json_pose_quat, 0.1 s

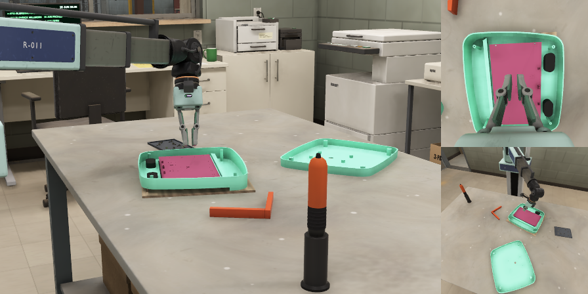R 635 299 110, -9 -33 -94, -96 28 0, 10. Base. Camera 58 -1190 473, 39 89 -23, 91 -41 -1
{"arm": {"position": [0.635, 0.299, 0.110], "rotation": [0.138, 0.589, -0.790, 0.105], "gripper": 0.010}, "base": [0.000, 0.000, 0.000]}

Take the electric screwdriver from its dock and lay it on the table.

{"arm": {"position": [0.635, 0.298, 0.110], "rotation": [0.139, 0.588, -0.790, 0.105], "gripper": 0.015}}
